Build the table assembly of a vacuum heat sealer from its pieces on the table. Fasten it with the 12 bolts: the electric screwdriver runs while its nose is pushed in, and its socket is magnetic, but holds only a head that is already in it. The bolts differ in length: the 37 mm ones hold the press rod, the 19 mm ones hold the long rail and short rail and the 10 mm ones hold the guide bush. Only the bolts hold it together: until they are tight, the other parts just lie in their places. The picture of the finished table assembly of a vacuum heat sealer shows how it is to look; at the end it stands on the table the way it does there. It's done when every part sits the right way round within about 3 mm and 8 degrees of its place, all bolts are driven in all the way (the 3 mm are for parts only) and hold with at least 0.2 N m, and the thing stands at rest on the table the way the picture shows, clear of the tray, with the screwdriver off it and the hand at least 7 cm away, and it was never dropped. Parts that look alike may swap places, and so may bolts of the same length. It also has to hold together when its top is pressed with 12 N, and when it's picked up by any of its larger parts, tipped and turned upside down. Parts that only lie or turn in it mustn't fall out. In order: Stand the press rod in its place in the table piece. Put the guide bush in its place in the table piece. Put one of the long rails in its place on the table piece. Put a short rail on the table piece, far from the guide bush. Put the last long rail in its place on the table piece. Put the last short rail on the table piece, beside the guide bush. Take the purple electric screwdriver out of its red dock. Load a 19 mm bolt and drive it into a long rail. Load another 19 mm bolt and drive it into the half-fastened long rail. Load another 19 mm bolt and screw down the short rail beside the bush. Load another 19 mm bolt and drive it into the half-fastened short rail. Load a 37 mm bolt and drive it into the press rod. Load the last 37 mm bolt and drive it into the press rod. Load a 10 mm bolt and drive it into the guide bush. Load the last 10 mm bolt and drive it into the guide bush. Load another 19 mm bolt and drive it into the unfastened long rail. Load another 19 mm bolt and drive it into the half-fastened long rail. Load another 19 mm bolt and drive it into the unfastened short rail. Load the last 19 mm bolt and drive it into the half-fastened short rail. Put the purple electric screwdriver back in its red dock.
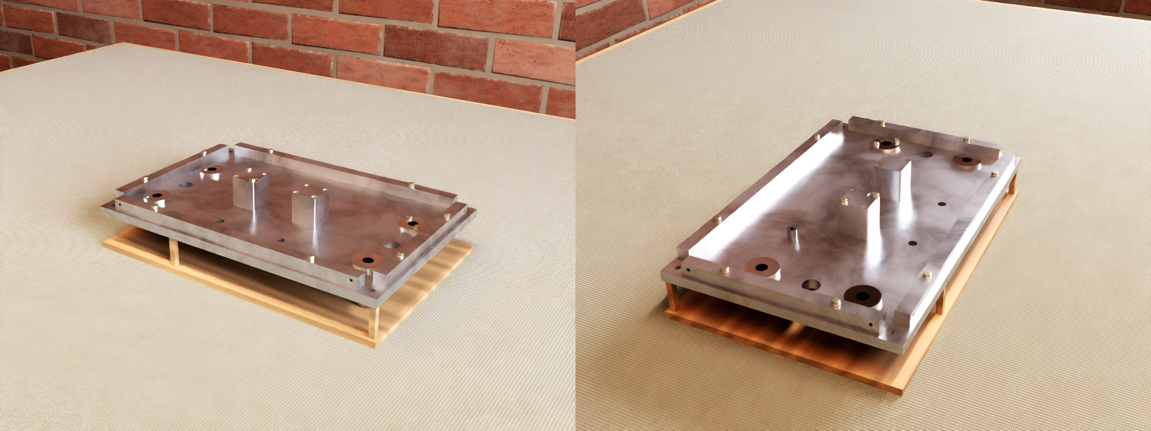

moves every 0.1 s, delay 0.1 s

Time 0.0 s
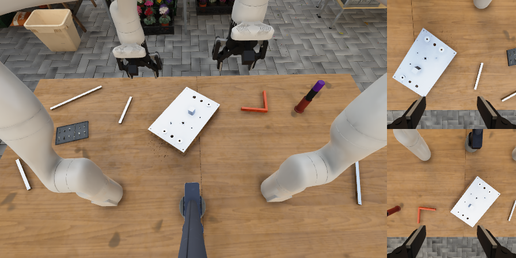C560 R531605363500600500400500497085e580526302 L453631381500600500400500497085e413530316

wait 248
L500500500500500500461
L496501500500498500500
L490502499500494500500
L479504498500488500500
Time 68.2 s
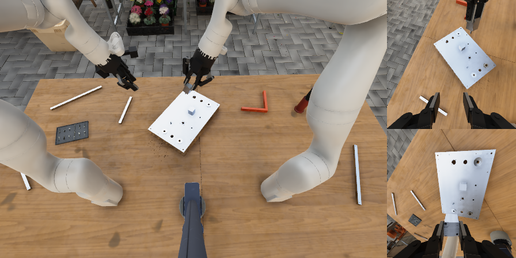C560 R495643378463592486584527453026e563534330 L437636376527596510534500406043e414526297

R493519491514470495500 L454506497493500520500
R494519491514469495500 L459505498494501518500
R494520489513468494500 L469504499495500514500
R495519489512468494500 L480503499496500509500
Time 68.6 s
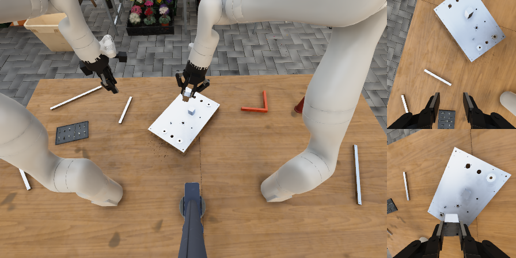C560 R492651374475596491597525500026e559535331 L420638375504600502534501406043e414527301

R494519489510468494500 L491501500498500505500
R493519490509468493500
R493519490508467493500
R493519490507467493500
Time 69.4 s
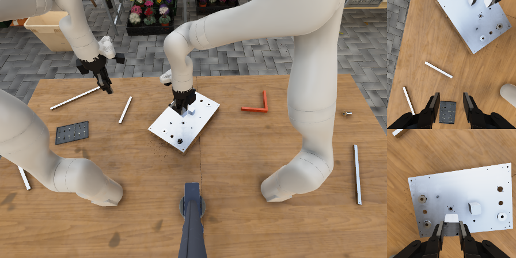C560 R487668367499600499561501579026e544542336 L418638375500600501534501406043e415527303

R499523497501493498500
R500521499
R500515501
R500510500
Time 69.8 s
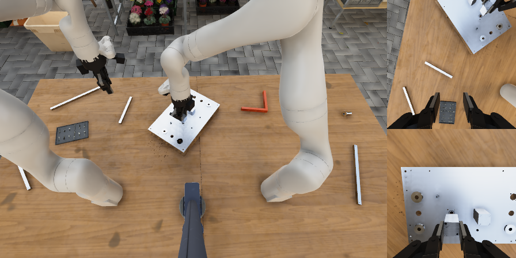C560 R487677366501600500556500583026e540546339 L418639375500600501534500406043e415527303

hold
R500501500
hold
hold
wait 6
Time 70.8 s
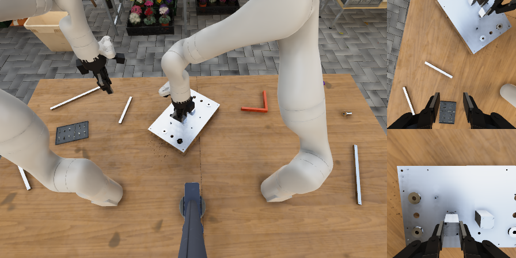C560 R487678366500600500556500583026e539546339 L418639375500600501534501406043e415527303

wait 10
R500501500
R500503501
R500505501
R500505501
R500504500498500501500
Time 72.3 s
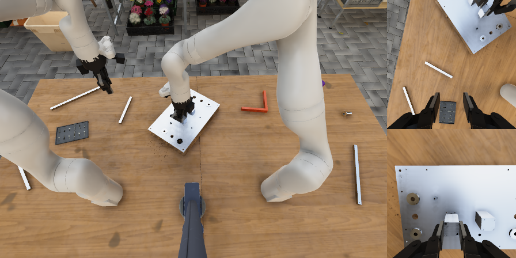C560 R487680366500600500556500583026e538547340 L418639375500600501534501406043e415527303

R500504501496500502500
R500503502494500504500
R501502502493500505500
R501502501495500504500
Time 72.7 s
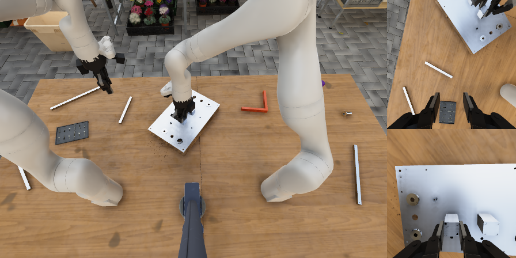C560 R487681367496600493556508582026e542549345 L418639375500600501534501406043e415527303

R501502501497500502500
hold
R501501501
R501501500501500500500
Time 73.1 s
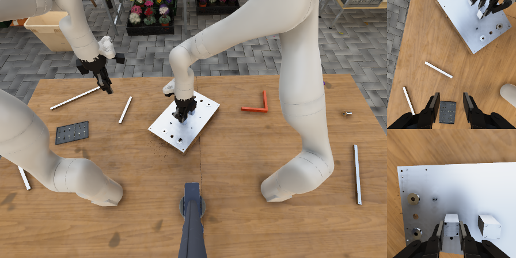C560 R487682367494599490556512582026e543549347 L418638375500600501534501406043e415527303

R500501500503500498500
R500500499506500496500
R499500498507500495500
R499501499506500496500
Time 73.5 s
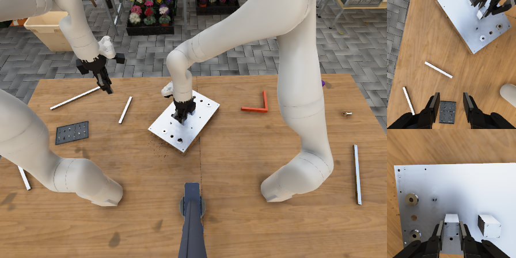C560 R487682367498600497556504583026e539548343 L418639375500600501534500406043e415527303

R499502499
R500503500501500499500
R500504500
hold
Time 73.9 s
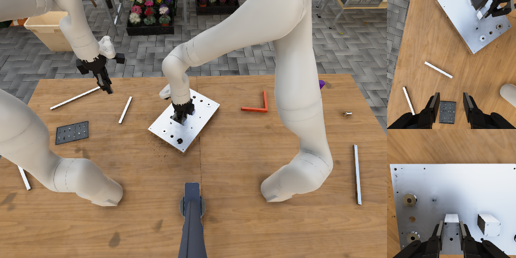C560 R487682366500600500556500583026e537548341 L418639375500600501534500406043e415527303

hold
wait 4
R500503500500500500516
hold
hold
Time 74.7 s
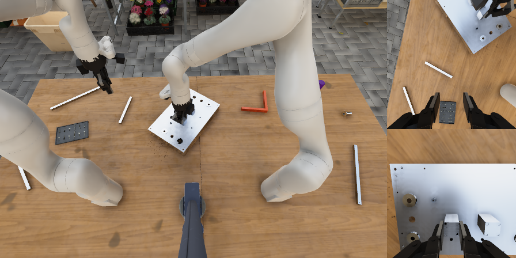C560 R487683366500600500556500583044e537548341 L418638375500600501534501406043e415527303

hold
hold
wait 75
R500498500
R499494500
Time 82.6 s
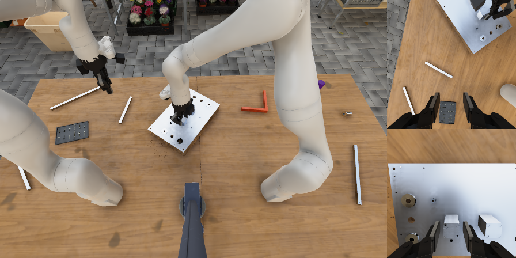C560 R487683366500600500556500583042e537548341 L418639375500600501534501406043e415527303

R500486500
R503479499
R511476497501499500500
R521479493500498500500
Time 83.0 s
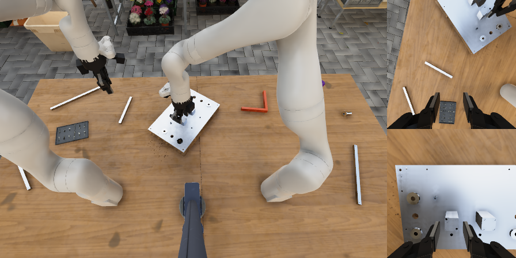C560 R488677366500600500556500583042e541544338 L418639375500600501534501406043e415527303

R532486489500497500500
R541494486500496500500
R547499483500495500500
R552501484499496500500
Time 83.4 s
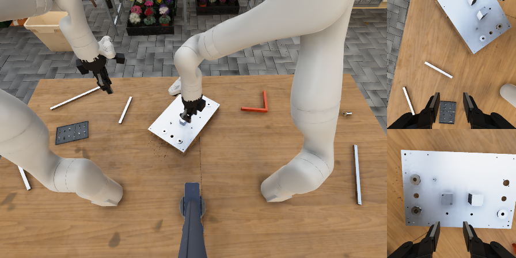C560 R502672361500600501552499586042e553537331 L418639375500600501534500406043e415527303

R553501484499496500500
R552501484500495500500
R551501483500495500500
R551501484500496499500
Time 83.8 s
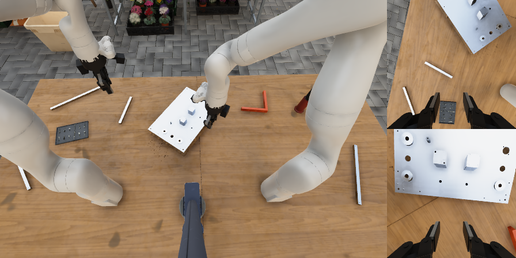C560 R524672354500600501546500589042e567531323 L418639375500600501534500406043e415527303

R551501486500495499500
R551500491500495500500
R550500496499495500500
R547499500499496500500
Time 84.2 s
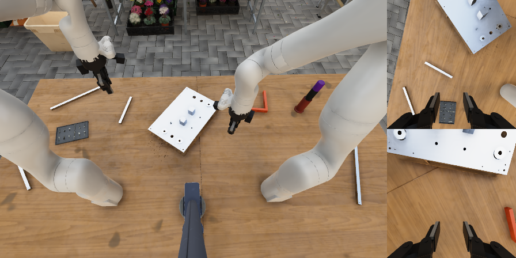C560 R546673350500600501539499592042e577528314 L418639375500600501534500406043e415527303

R544499503500496499500
R542500503500496499500
R542501503500496499500
R541500503500497500500
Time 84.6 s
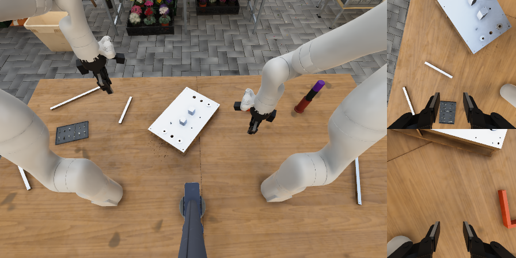C560 R564672350500600500533500594042e582527310 L418639375500600501534501406043e415527303

R541500502500497500500
R542500502500496499500
R543500503500496499500
R545500504500496499500
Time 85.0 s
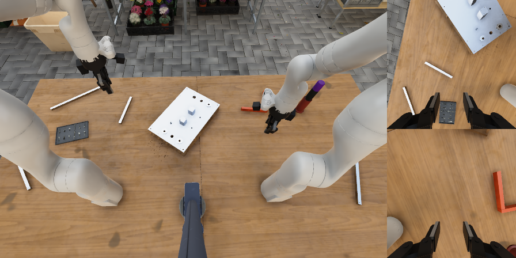C560 R582673352500600500528500596042e586527308 L418639375500600501534501406043e415527303

R546500503500496499500
R546500502500496500500
R547499503500495500500
R550500503499495499500
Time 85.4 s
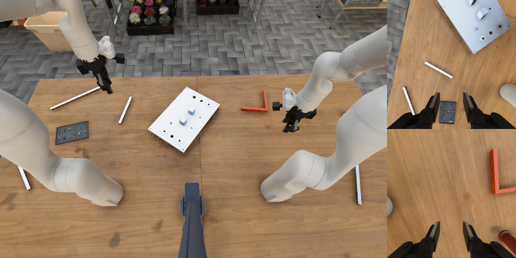C560 R601672353499600501522499598042e592528310 L418639375500600501534501406043e415527303

R553501503499495499500
R555501502500495499500
R555500503500495500500
R554499505500495500500
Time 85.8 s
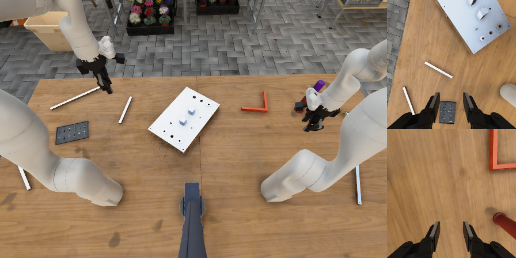C560 R624672354500600500514500599042e602530314 L418639375500600501534501406043e415527303

R553500506500495499500e531509507
R552503508500495499500
R552507512500496499490
R551509517500496500500
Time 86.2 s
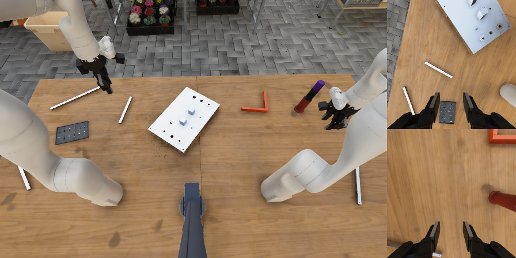C560 R646673357500600500507500600042e616535317 L418639375500600501534501406043e415527303

R548511521500495500500
R547513524500495499500
R547514525500496499500
R547514525500496499500
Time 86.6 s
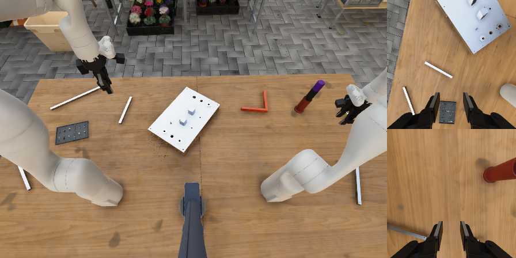C560 R667678367500600500500500600032e631545325 L418639375500600501534501406043e415527303

R547514525500495500500
R545516525500495500500
R543515523500496499500
R538513522500496499500
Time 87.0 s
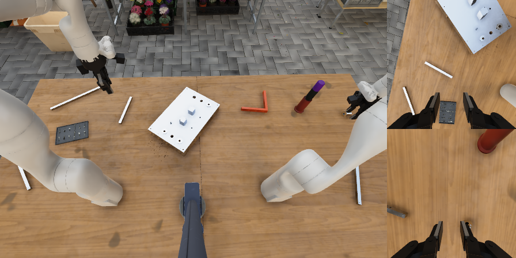C560 R686684377499600500493500600032e645558333 L418639375500600501534501406043e415527303

R532509518
R522506512501498500500
R513503507
hold
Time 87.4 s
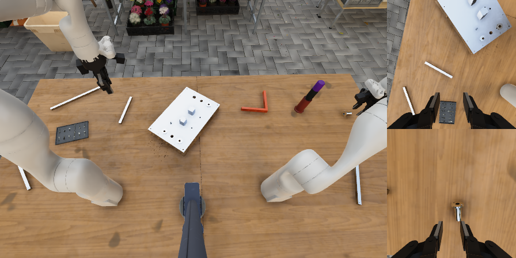C560 R698688383499600500489500599032e651567336 L418639375500600501534501406043e415527303

R501500501500500499500
hold
hold
hold
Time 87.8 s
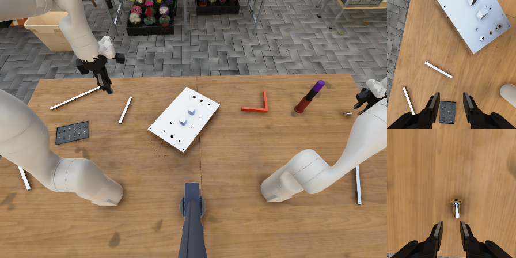C560 R699688384500600500489500599032e651567336 L418638375500600501534501406043e415527303

hold
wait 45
R498501501500499500500
R496504502500498500500
R494508503500497500500
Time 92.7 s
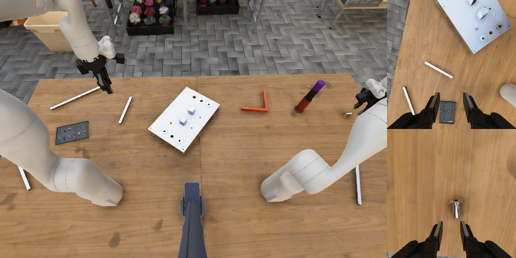C560 R698688384500600500488500599032e651566337 L418639375500600501534501406043e415527303

R491512504500496500500
R490516505500496500500
R492518506500496500500
R495517503500497500500
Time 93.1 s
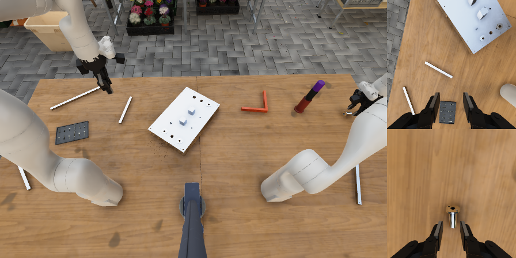C560 R694694386500600500482500598032e652569339 L418639375500600501534501406043e415527303

R498513501
R500507500
R500504500
R500502499
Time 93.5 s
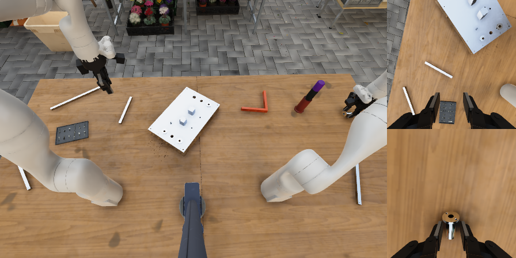C560 R694698387500600501481499598032e652570340 L418639375500600501534501406043e415527303

R500500500500500500468
hold
R500500500
hold
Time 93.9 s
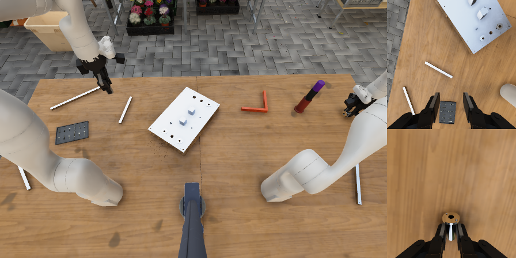C560 R694698387500600500481500598015e652570340 L418639375500600501534501406043e415527303

hold
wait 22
L500500500500500500496
R500497500 L502500500500498500500
R500493500e496497502 L506499501499494499500
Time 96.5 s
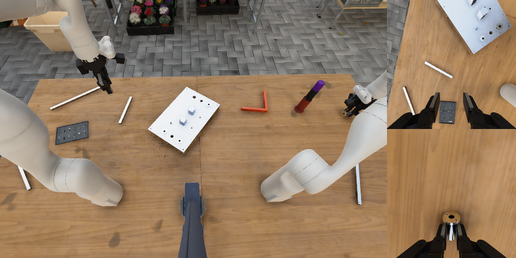C560 R694698387500600501481500598015e653570340 L418639375500600501535501406039e415527303

R500484501500500500500 L513498502499488498500
R498477501 L519498503498482497500
R494474499500500501500 L523497503498478497500
R488476498500501502500 L523497503498477497500
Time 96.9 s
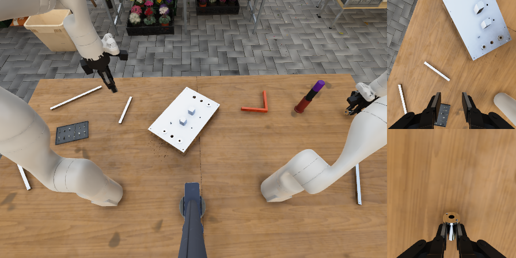C560 R693691386500600500481500598015e649565338 L424638376503600499553497415039e415527305

R484478496500501503500 L524497503498478496500
R480479496501501503500 L524497503497478496500
R477480495501502503500 L525496503497477496500
R473482494501502504500 L524497503496477497500
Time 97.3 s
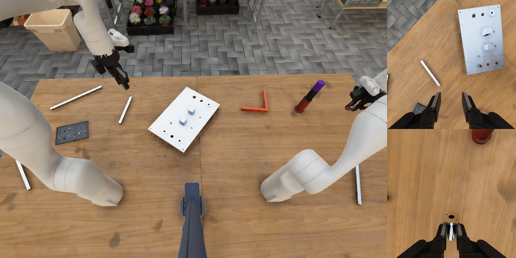C560 R686682385496600501483498598015e644558334 L434636377509600497578492438039e417528307

R471483493501502505500 L524497503496477497500
R470483493501502505500 L524496503496477496500
R469483494501502505500 L524496502495478496500
R469482495501502505500 L523497503495478497500
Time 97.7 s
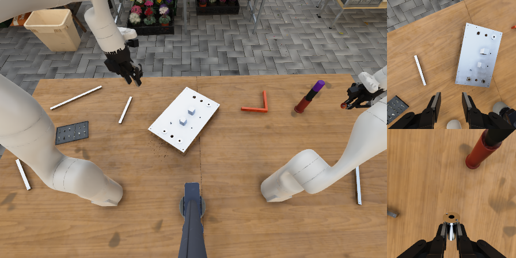C560 R673675382490599503486495599015e639551328 L444635378515599496594485468039e419528310

R469483493501503505500 L525498503495477497500
R469483493501502505500 L525498503495477497500
R469482493501502505500 L525498503494478497500
R469482493500502505500 L524498503493478497500
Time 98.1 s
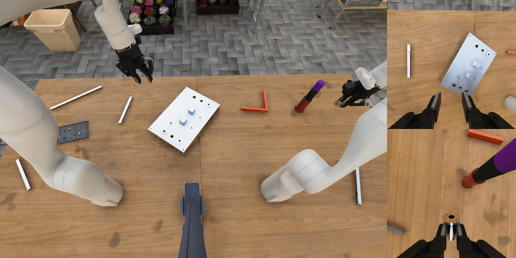C560 R660668379484599505490493599015e632544323 L455634379521598494598479502039e421529313

R468481493501502505500 L524497504493477498500
R467482493501502505500 L525496504493477498500
R468481493501503505500 L525497503493477497500
R466482493500502505500 L525497504493477497500
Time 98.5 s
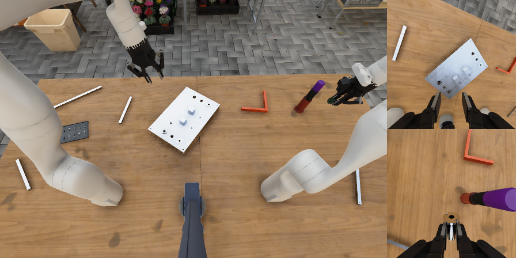C560 R647660376478597507494491599015e625538317 L465632381526596492591478536039e424530316

R467481492500502505500 L525497503492478498500
R467481492501502505500 L525497503491478498500
R468481492501502505500 L525497503491478498500
R467482493500502505500 L525496503491478498500
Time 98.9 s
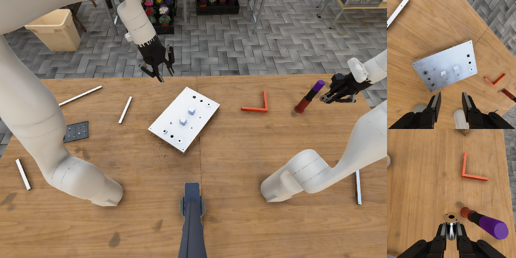C560 R633652373472596509497490599015e616533310 L476631382532594490572482567039e428531320

R468482493500502505500 L525496503490478498500
R467481493501502506500 L525496503490478498500
R463479492501503506500 L524496503490479498500
R458478491501503507500 L523497502491481499500
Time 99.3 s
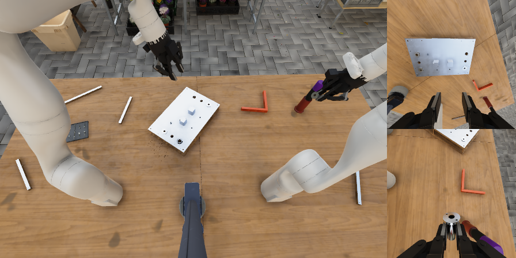C560 R619644370465593511502489599015e606529304 L487629384538592488547492588039e432533323

R454478492500503507500 L517498503493485499500
R454479493500503508500 L512498501495490499500
R453484497501502508500 L505499502
R452491501501502508500
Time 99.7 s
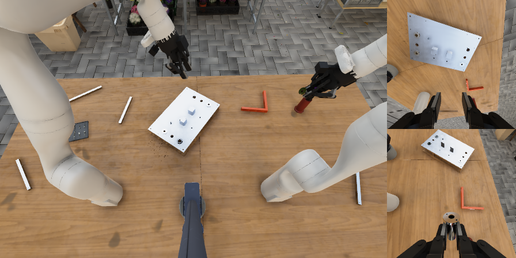C560 R599635366457589513507489599015e594527298 L493629385541590487528500596039e434534324

R450497506500503508500
R449502508500503508500
R448504509501503508500
R448504508501503508500
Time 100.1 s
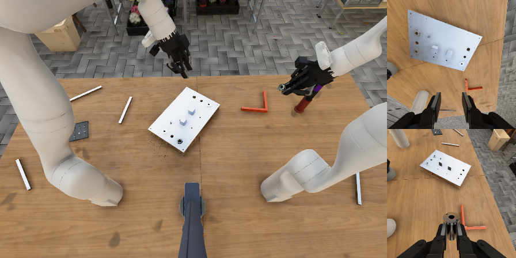C560 R578634369448584515512490599015e590526297 L493628385542590487528500596039e434534324

R448505508501503508500 L500500500500499500500
R449507509501503508500
R449506509500504508500
R449504509500504508500
